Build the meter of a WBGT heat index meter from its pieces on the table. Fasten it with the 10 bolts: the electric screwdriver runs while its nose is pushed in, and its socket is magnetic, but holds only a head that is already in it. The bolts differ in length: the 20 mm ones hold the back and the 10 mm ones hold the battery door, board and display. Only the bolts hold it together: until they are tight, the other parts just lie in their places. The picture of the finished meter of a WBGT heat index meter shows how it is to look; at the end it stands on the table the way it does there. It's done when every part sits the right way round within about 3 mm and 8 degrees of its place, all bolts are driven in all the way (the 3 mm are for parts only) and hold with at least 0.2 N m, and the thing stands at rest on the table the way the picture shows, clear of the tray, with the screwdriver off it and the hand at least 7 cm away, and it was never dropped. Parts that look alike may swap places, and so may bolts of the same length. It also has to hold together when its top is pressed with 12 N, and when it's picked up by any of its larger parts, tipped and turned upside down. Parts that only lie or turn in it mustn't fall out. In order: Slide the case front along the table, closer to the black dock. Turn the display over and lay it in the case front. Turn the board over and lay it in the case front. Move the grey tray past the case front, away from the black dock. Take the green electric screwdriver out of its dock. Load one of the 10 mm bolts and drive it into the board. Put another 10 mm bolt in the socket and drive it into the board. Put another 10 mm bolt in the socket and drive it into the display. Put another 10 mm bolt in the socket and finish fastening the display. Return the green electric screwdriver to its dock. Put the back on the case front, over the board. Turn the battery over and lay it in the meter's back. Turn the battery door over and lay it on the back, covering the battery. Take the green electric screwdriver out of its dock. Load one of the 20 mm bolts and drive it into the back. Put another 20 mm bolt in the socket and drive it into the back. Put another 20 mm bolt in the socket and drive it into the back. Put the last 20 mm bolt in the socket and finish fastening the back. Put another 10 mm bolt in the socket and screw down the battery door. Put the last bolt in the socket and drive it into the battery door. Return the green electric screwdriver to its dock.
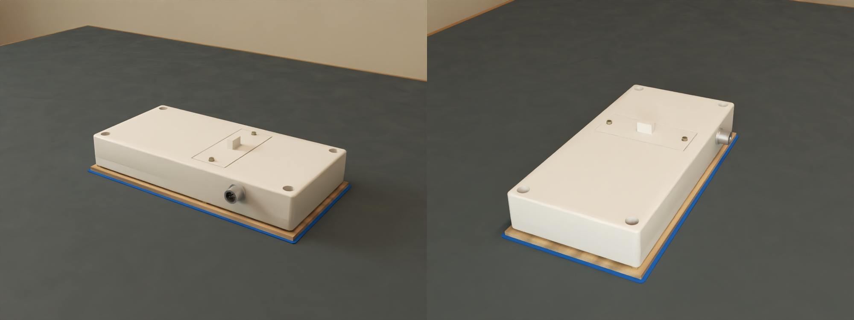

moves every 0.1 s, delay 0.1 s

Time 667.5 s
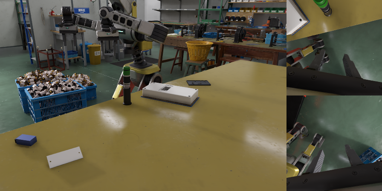C521 R374560647499600500400499504058e361521716 L451561565499600501404499472050e517529545

R500500500
hold
B504500500
B512500501
B522500501
R499501498 L500501499 B531500501
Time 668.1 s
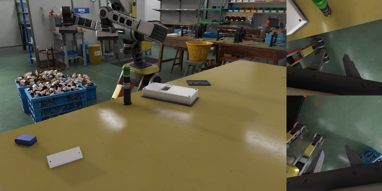C521 R373560646499600500400499504058e359521715 L449560564499600501404499472050e515529544

B539500501
B546500502
L500500499 B553500503
R500500499 B558500503
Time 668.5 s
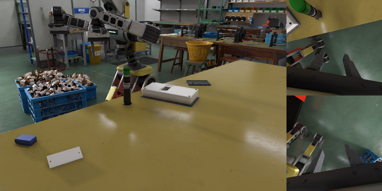C521 R361560634499600500400499503058e347521703 L438561553499600501404499471050e504529533

B563500503
R500500499 B566500503
B568500503
B568501503
